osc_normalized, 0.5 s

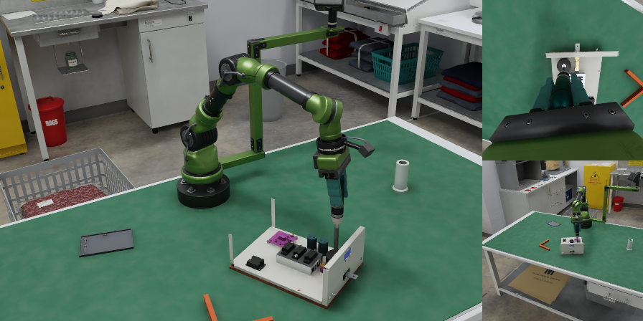R 514 140 215, 13 10 -99, 58 -81 0, 32. Camera 1417 -569 905, -79 40 -46, 47 88 -4

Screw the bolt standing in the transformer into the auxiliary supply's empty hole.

[0.007, 0.008, -0.057, 0.000, 0.000, 0.000, 1.00]
